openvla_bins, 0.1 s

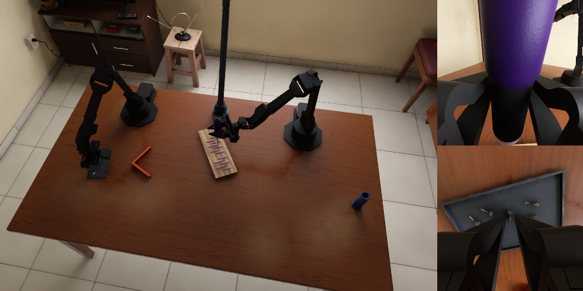R -627 92 1591, 0 55 84, 18 -83 54, 12. L -38 -67 1454, -97 20 -14, -25 -81 54, 29. Camera 1395, -1 -55 -83

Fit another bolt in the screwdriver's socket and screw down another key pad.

128 128 128 128 128 128 45 128 128 128 128 128 128 75
